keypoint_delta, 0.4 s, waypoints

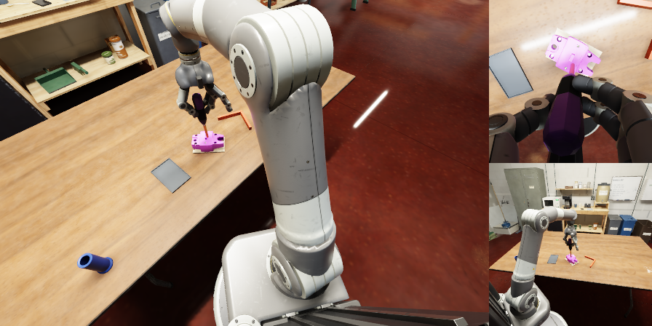R -154 483 564, 1 100 -5, 89 2 45, 21, tips 0 -26 175, 30 11 175, 0 18 177, -30 95 176. Base. Camera 713, 0 82 57, 100 0 0

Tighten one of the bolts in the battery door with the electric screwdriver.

R500499500513500507487499493t500521492i500490496m500473486r500501500 B500500500
